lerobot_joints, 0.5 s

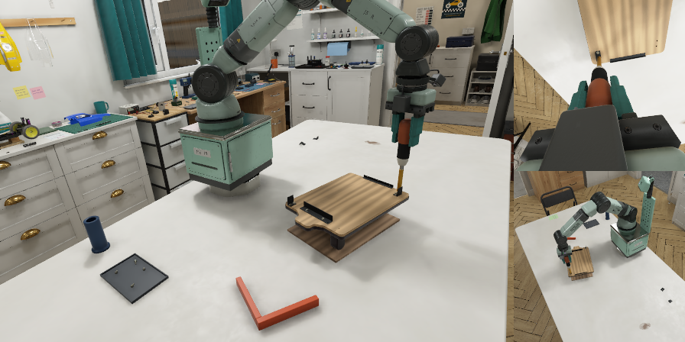R joints -21 45 -22 82 19 56 102, 558 41 241, 0 1 -100, -95 30 0, 34. Camera 717 -763 517, -57 71 -41, 80 59 -8
{"j1.pos": -20.5, "j2.pos": 45.0, "j3.pos": -21.7, "j4.pos": 82.2, "j5.pos": 18.7, "j6.pos": 56.4, "j7.pos": 101.7, "grip.pos": 37}

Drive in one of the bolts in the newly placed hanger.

{"j1.pos": -20.6, "j2.pos": 45.1, "j3.pos": -21.8, "j4.pos": 82.2, "j5.pos": 18.6, "j6.pos": 56.3, "j7.pos": 101.8, "grip.pos": 26}
